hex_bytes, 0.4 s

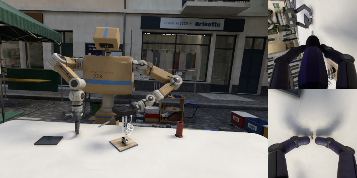R -330 402 786, 0 100 0, -32 0 95, 9, tips 0 -13 130, 0 13 131. L -76 300 838, -84 37 -40, 34 93 15, 27, tips 0 23 146, 0 -20 146. Base. Camera 409, 1 14 99, 100 -4 0

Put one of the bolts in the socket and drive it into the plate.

7FC7FA7FE80C7E9800EDA800800800800800800800800800800800800E6F800800800800800800800800800
